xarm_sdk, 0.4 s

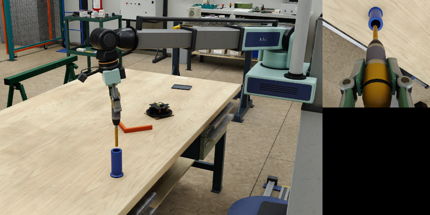R 463 762 1024, -12 -10 -99, 64 -77 0, 30. Base. Camera -200 1900 1488, 38 -86 -34, -91 -41 2
arm.set_servo_cartesian([463.0, 761.7, 1024.0, 179.9, 9.0, 40.0])
arm.set_gripper_position(269)
base.move(0.0, 0.0, 0.0)

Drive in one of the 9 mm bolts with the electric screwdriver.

arm.set_servo_cartesian([467.3, 727.6, 1024.9, 179.9, 8.9, 40.0])
arm.set_gripper_position(0)
